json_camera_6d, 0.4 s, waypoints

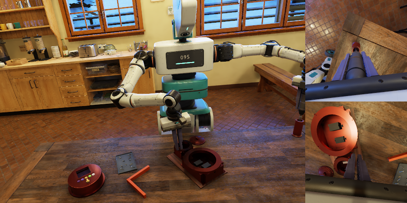R 125 215 970, 17 87 45, -97 23 -9, 7. L 803 35 1089, 10 91 40, 48 31 -82, 36. Base. Camera 718, -10 -91 -40
{"right": {"position": [0.125, 0.215, 0.970], "rotation": [0.188, 0.425, -0.886, -0.968, 0.233, -0.094], "gripper": 0.007}, "left": {"position": [0.803, 0.035, 1.089], "rotation": [0.871, -0.276, 0.406, 0.480, 0.305, -0.822], "gripper": 0.036}, "base": [0.000, 0.000, 0.000]}

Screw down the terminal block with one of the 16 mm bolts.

{"right": {"position": [0.017, 0.231, 0.996], "rotation": [-0.210, 0.570, -0.794, -0.948, 0.078, 0.307], "gripper": 0.009}, "left": {"position": [0.784, -0.029, 1.058], "rotation": [0.871, -0.276, 0.406, 0.480, 0.308, -0.822], "gripper": 0.000}, "base": [0.000, 0.000, 0.000]}
